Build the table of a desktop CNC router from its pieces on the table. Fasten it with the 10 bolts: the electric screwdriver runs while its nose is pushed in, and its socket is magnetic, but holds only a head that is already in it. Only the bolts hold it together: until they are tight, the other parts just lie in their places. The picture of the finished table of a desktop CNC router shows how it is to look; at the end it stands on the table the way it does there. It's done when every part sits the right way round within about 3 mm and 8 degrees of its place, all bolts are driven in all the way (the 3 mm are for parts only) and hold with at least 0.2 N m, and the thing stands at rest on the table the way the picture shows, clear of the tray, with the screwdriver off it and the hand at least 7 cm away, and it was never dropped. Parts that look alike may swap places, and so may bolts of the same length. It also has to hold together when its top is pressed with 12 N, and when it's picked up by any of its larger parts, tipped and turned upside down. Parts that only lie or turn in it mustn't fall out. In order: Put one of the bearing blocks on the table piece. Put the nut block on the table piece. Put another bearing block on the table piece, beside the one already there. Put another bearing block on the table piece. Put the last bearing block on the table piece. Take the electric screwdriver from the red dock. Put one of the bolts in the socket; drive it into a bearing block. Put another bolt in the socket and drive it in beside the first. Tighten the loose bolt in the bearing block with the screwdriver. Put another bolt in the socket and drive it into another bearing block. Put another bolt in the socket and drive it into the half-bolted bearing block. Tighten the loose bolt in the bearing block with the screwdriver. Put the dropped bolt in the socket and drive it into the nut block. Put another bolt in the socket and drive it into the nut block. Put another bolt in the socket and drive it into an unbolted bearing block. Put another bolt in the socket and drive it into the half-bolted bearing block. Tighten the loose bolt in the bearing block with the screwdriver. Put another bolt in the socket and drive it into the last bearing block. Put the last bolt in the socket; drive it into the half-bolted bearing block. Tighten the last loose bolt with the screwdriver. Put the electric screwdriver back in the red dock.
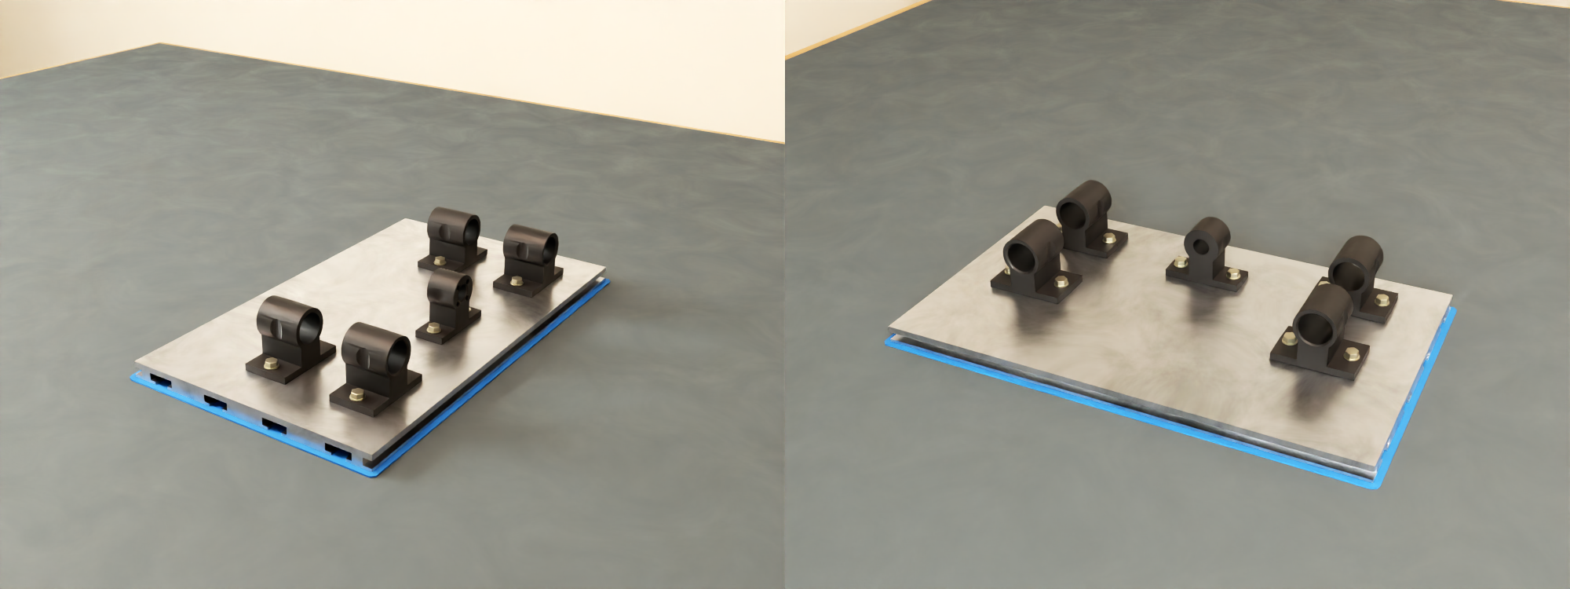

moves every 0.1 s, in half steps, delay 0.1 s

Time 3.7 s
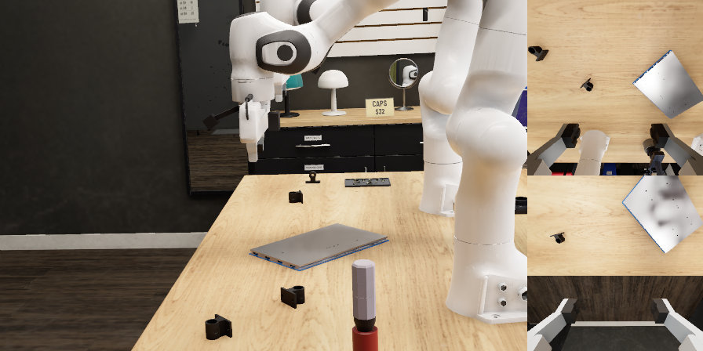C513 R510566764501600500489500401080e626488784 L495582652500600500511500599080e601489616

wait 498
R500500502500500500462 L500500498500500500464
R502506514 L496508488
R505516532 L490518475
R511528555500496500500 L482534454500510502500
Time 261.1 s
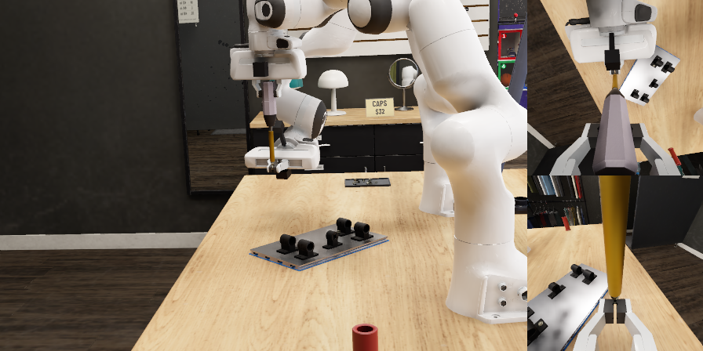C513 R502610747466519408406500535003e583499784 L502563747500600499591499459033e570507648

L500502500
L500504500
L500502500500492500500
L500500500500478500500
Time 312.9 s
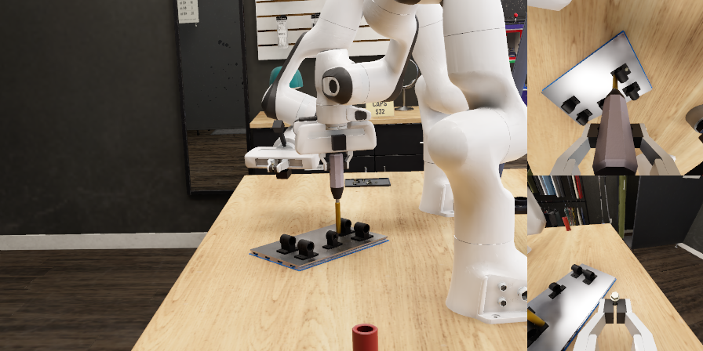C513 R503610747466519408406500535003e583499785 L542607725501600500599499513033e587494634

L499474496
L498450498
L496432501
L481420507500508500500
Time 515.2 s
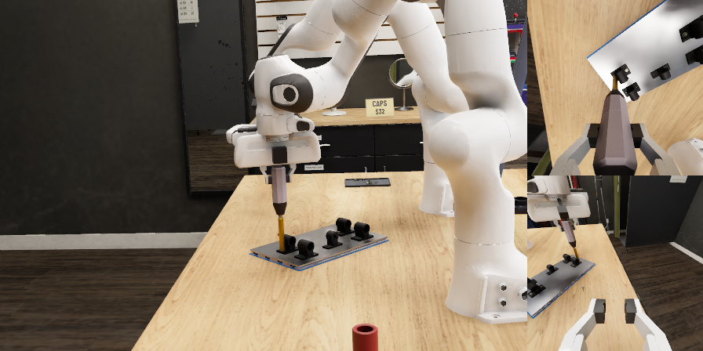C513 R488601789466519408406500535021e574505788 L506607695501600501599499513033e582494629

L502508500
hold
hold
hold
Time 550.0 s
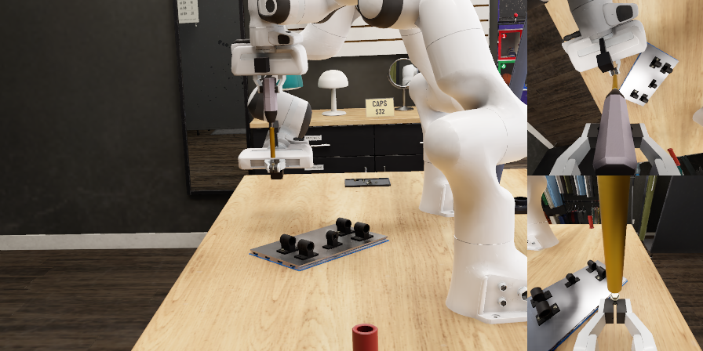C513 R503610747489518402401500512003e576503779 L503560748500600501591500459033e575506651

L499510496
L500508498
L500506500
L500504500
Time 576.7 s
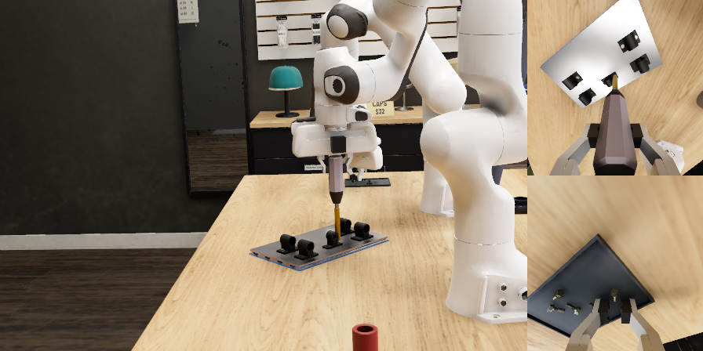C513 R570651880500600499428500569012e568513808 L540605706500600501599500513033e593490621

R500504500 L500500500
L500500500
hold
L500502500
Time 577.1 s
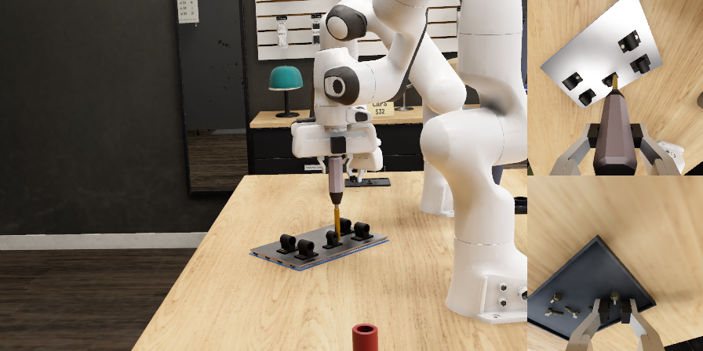C513 R570652880500600499428501569012e568513808 L540605706500600501599500513033e593490621

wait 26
R500500500500500500488 L500504500
L500506500
L500508500
L500508500
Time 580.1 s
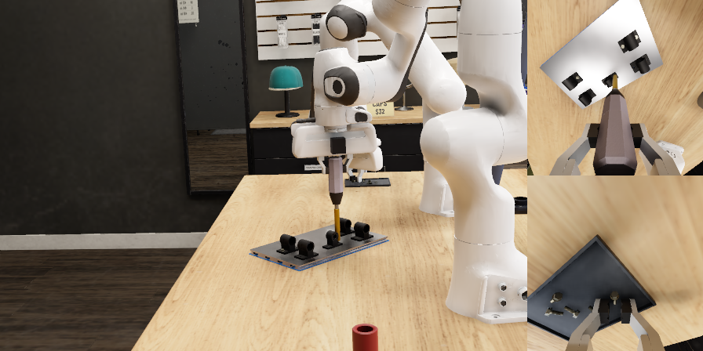C513 R570652880500600499428500569010e568513808 L540605706500600501599500513033e593490621

L500510500
hold
R500496500
R502480500
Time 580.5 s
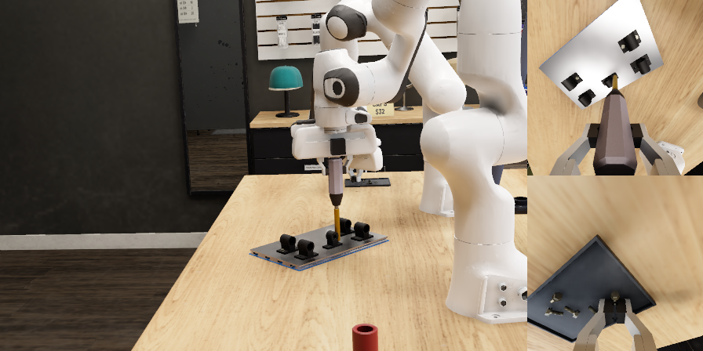C513 R570652880500600499428500569003e568513808 L540606706500600501599499513033e593490622

R500458500 L502508498
R491430495498498502500e543452464
R479416485493498505500 L500508500
R462420468488496510500 L500508500
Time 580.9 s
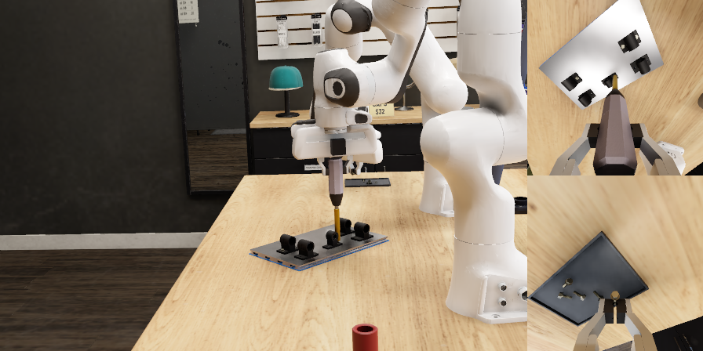C513 R569641879498600499427500569003e577504802 L540606706500600501599500513033e593490622

R447434450482494515500
R433448438479492518500
R428462433475490520500
R421474430475490520500
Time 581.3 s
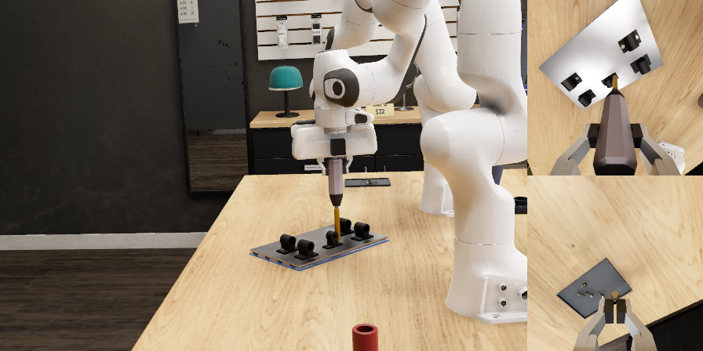C513 R559629870489599488425500566003e590496799 L540606706500600501599499513033e593490622

R419478428475490520500 L500508500
R417482427473490519500 L500510500
R419484426473490519500
R424486421473490519500
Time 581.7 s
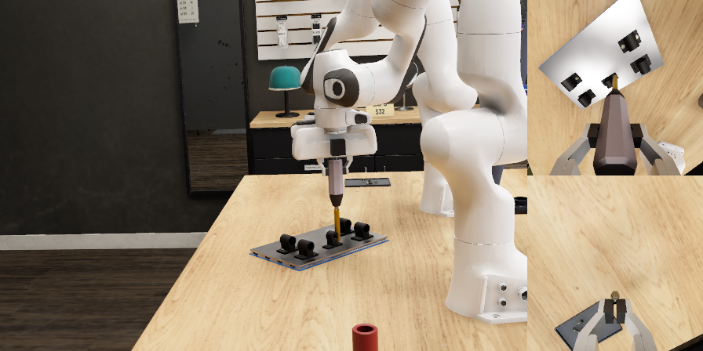C513 R542624856477592469420500560003e596494799 L540606706500600501599499513033e593490622

R432486418473492521500
R439486413473492519500
R444484408472492517500
R450484405472490517500
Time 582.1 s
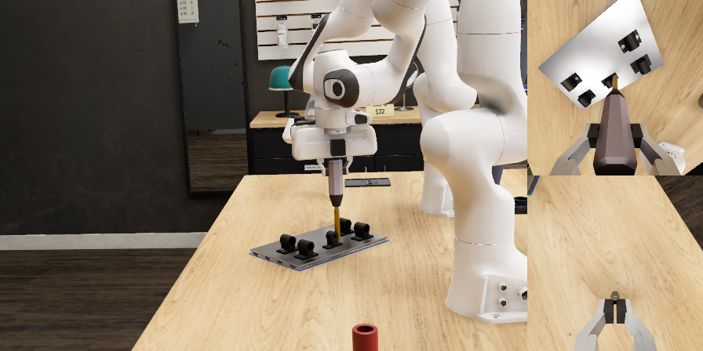C513 R526621836468580449416501554003e593494797 L540607706500600501599499513033e593490622

R455486402472490517500 L502508500
R463486399470492517500
R471484397470492517500e489502484 L500510498
R477484396470492515500
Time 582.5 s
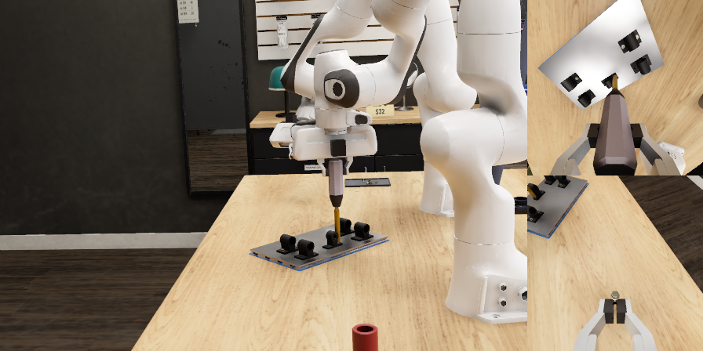C513 R517617815463564432413501548003e592495794 L540607706500600501599500513033e593490623

R480486394472490515500
R484488393472490515500
R486488393470492513500
R486486395470492513500
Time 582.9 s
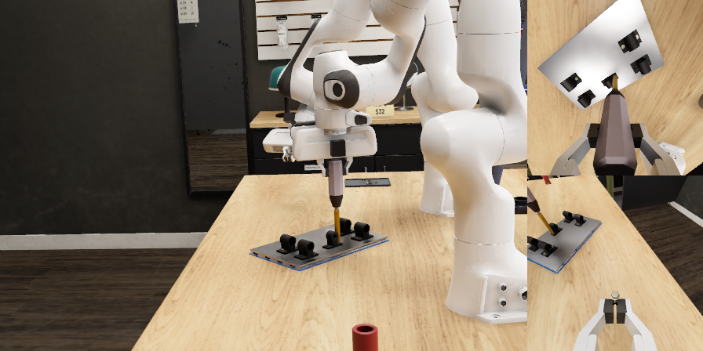C513 R513614793462545419409500542003e589495791 L540607706500600501599499513033e593490623

R487486397470492513500 L500508500
R485488397471492511500
R482492395477492508500 L500508500
R479492398485494507500
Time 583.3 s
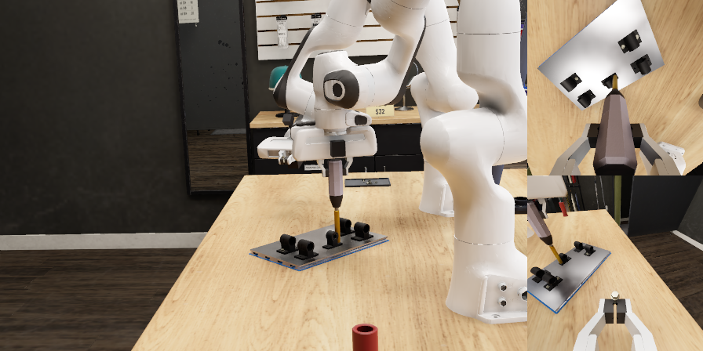C513 R510611774464526411407500537003e586497788 L540607706501600501599499513033e593490623

R476494405490498504500 L502510500
R474498419
R479502433
R484502452
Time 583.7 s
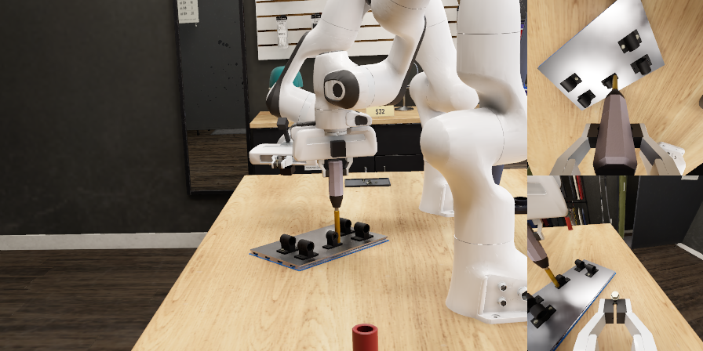C513 R504610753466518408406500535003e583499781 L540607706500600501599500513033e593490623

R491502469
R494502487
hold
hold
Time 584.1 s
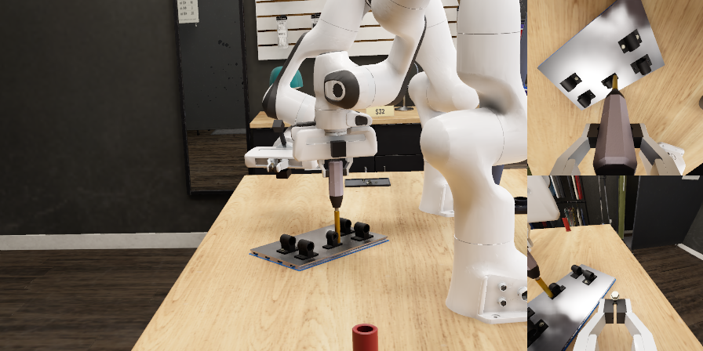C513 R502610747466518408406500535003e582499780 L540607706500600501599500514033e593490623

hold
hold
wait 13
L500504500
L500496500
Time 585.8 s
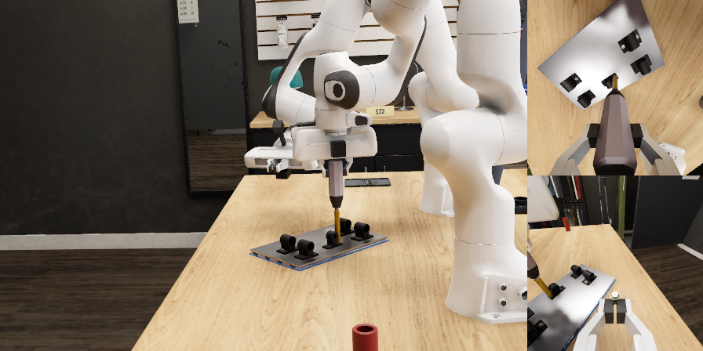C513 R502610747466518408406500535003e582499780 L540607706500600501599500513033e593490623

L500484500
L502474500
L501456504
L497430507
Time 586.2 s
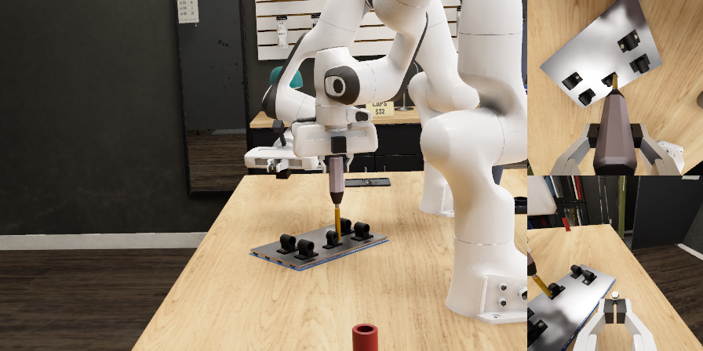C513 R502610747466518408406500535003e582499780 L541602706500600501599500513033e594489620

L489416516500506500500
L473412533500514500500
L457418548500522500500
L446420556500524500500
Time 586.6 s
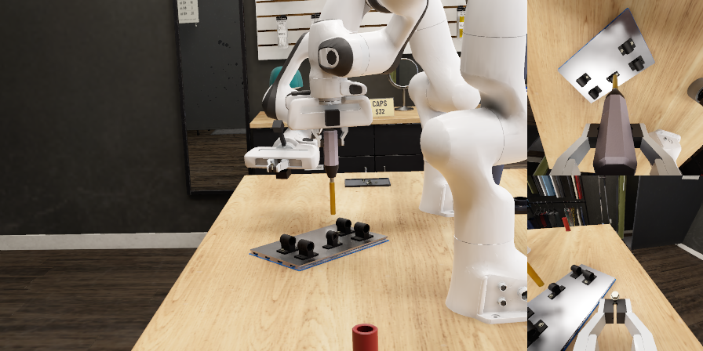C513 R502610747466518408406500535003e582499780 L536585712501600501600499504033e595489618

L441426559500526500500
L440430563500526500500
L440434565500526502500
L440436565500528502500
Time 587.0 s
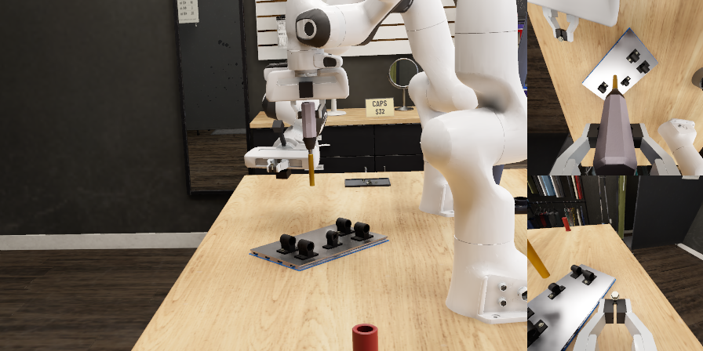C513 R502610747466518408406500535003e582499780 L523570725501600500599499484033e590492629

R500500500498500500500 L438440567502528502500
L439448569502526500500e468534572
L440460567502524502500
L448478564500518502500
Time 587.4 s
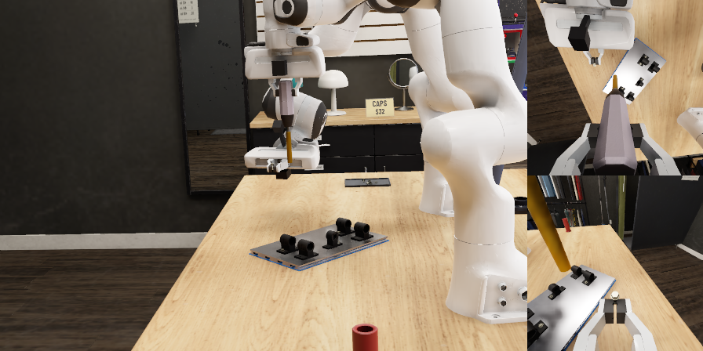C513 R502610747466518408406500535003e582499780 L511559739501600501593499464033e582499643

L456492552500512502500
R500500500 L470502539
L480502524502502502500
hold
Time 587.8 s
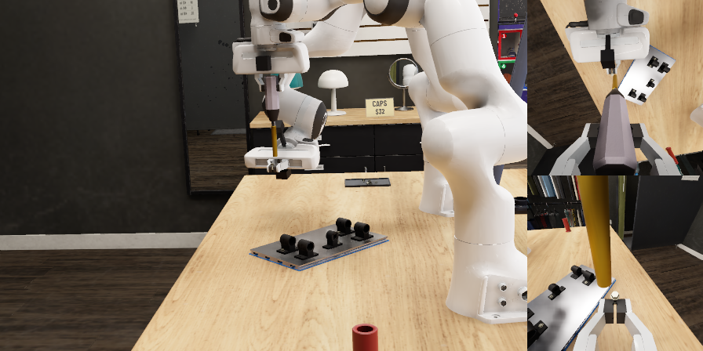C513 R502610747466518408406500535003e582499780 L504559748501600501591499459033e577507653

L498500502
hold
hold
L500496500
hold
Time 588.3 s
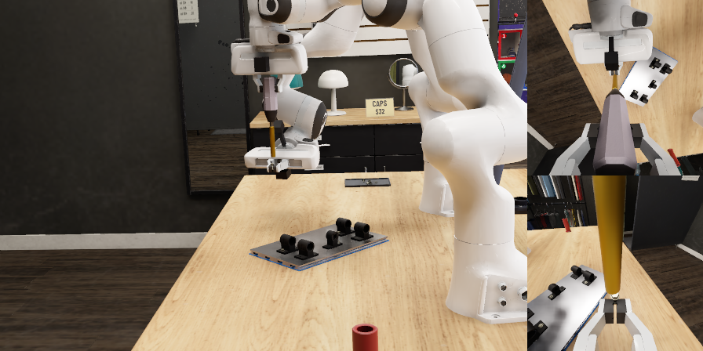C513 R502610747466518408406500535003e582499780 L503559748501600501591500459033e576507653

hold
hold
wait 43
L498500498
L497506496
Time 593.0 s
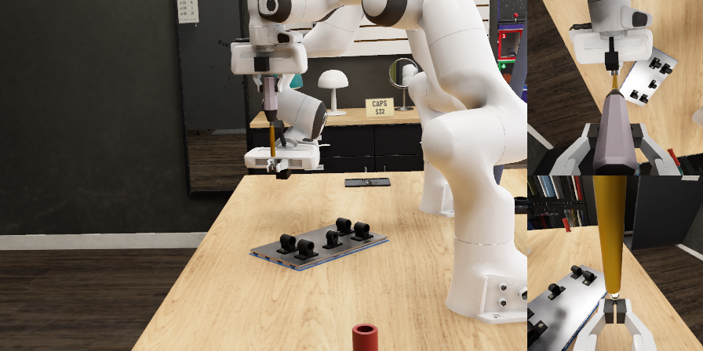C513 R502610747466518408406500535003e582499780 L503559748501600501591500459033e576507653

L495510495
L497510494
L497508496
R500498500 L500508500
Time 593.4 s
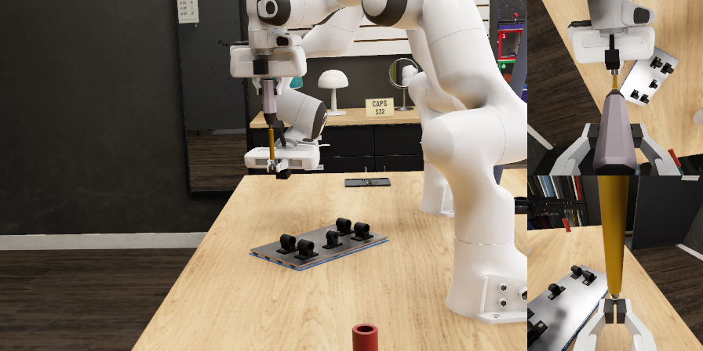C513 R502610747466518408406500535003e582499780 L503562747501600501591500459033e576506652

L500508500
L500506500
L500502500
L500502500
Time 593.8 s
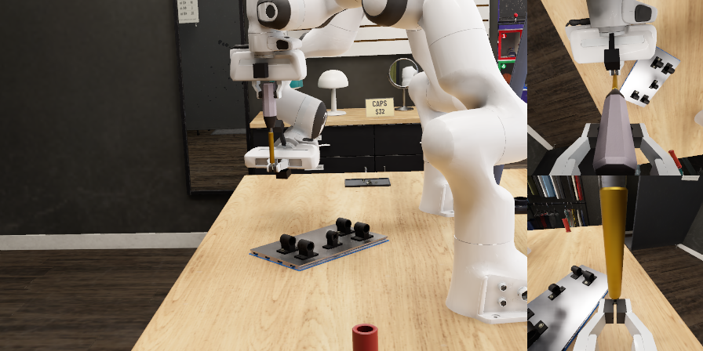C513 R502610747466518408406501535003e582499780 L502563747501600501591500459033e576507652

L500502500500492500500
L500502500500476500500
L500502500500464500500
L500502500500462500500
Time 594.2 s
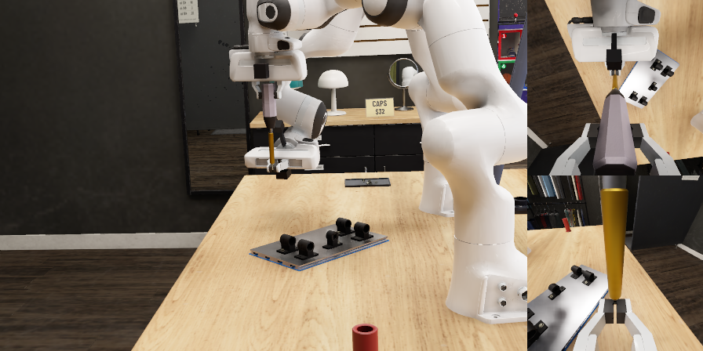C513 R502610747466518408406501535003e582499780 L502564747501600501595500470033e577506652

L500500500500462500500
L500500500500462500500
L500502500500462500500
L500502500500462500500
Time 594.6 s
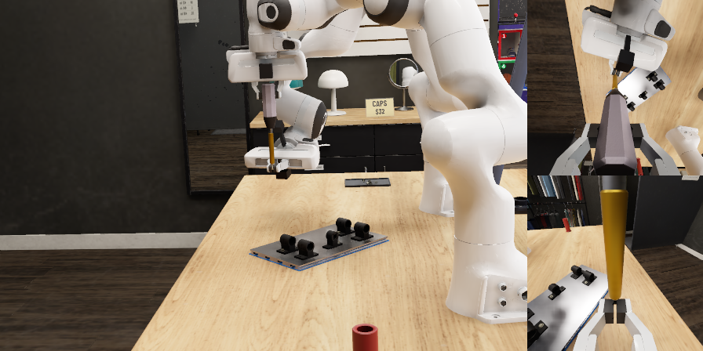C513 R502610747466518408406501535003e582499780 L502564747500600501600500495033e577506653

L500498500500462500500
L500498500500462500500
L500498500500462500500
L500498500500462500500e508502509
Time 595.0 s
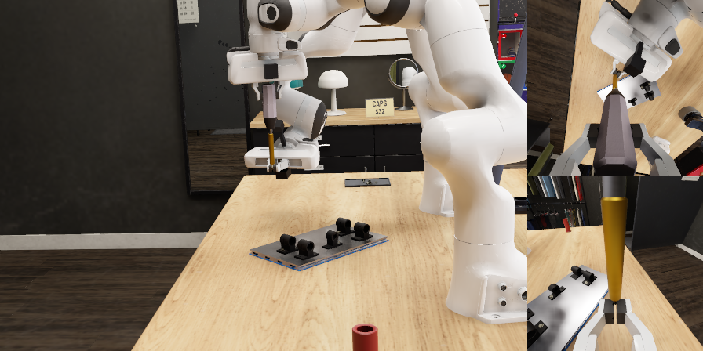C513 R502610747466518408406500535003e582499780 L502564747500600501597500524033e578506653

L498498500500460500500
L500498500500460500500
L500498500500462500500
L500500500500462500500
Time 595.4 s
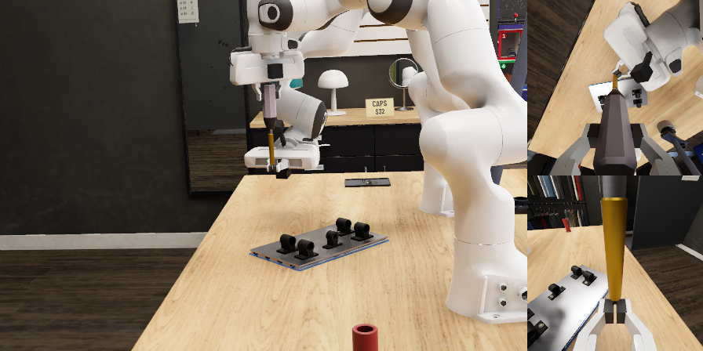C513 R502610747466518408406500535002e582499780 L502564747499600501584500555032e579507654

L500500500500472500500
L500500500500486500500
hold
hold
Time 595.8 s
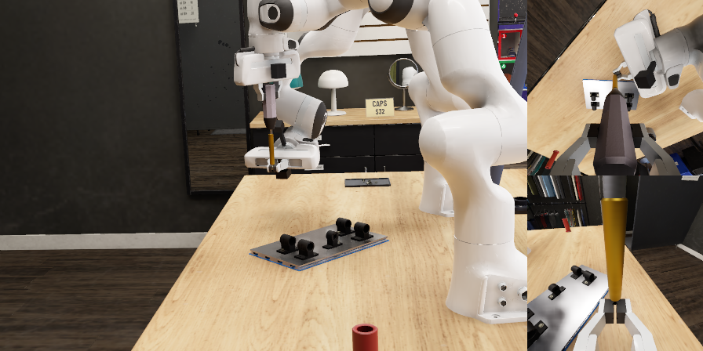C513 R502610747466518408406500535003e582499780 L502564747499600501573500568033e579507654

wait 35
R500500500500500500519
hold
hold
hold
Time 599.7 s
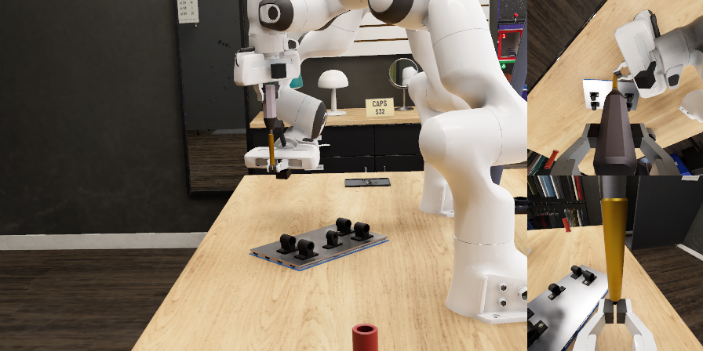C513 R502610747466518408406500535010e582499780 L502564747499600501573500568033e579507654

hold
R504498510 L496496490
R511496527500500500486 L492496477
R517494556e509494515 L496502454500506500500
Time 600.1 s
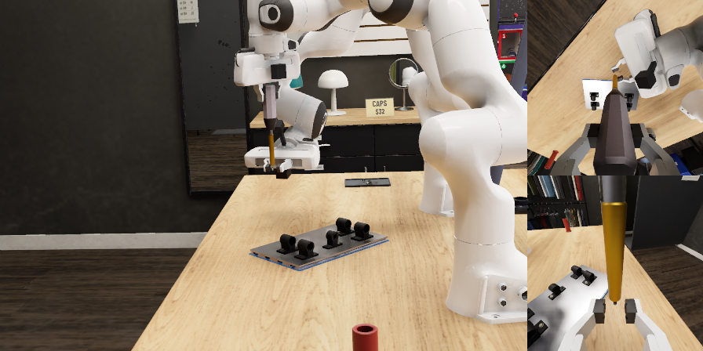C513 R503610748466518408406500535022e583499781 L502564746499600501573500568033e580506653

R524496581502498500500 L508510430500512500500
R524500597506484499500 L527520418500520500500
R523504604512468496500 L545526417500526500500
R521508602519454495500 L558530421498530498500
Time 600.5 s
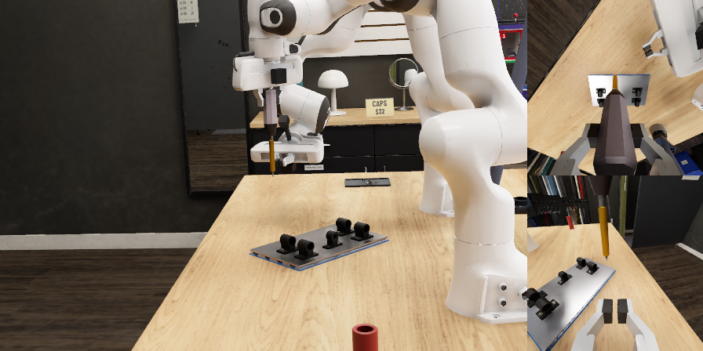C513 R508609765472521406404500528005e582499786 L505568731499600502581500559033e585497639

R522510594524446498500 L560532423500532498500
R521512588526442500500 L562534425500532498500
R519514586527440502500e453534500 L565534428500530500500
R517514588525440504500 L563538431498530500500
